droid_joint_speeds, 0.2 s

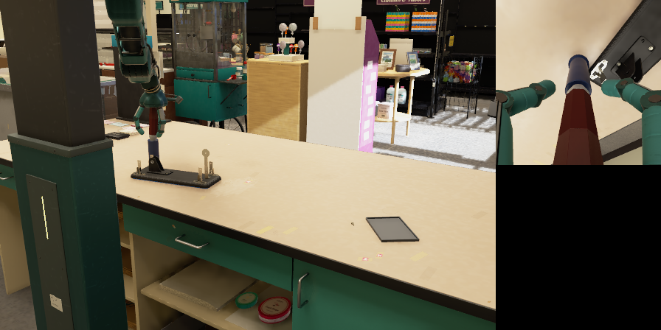R joints -44 40 48 -16 -52 -146, 498 385 144, -5 6 -100, -95 -30 3, 62, tips 0 -39 152, 35 20 152, -34 20 153. Torso joints 789. Base. Camera -717 -969 543, 76 58 -28, 60 -80 -1

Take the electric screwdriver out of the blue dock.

[0.00, 0.00, 0.00, 0.00, 0.00, 0.00, 0.64, 0.000, 0.020, 0.001, -0.020, -0.010, 0.000, 0.028, -0.018, 0.001, 0.000, 0.000, 0.000, 0.00]
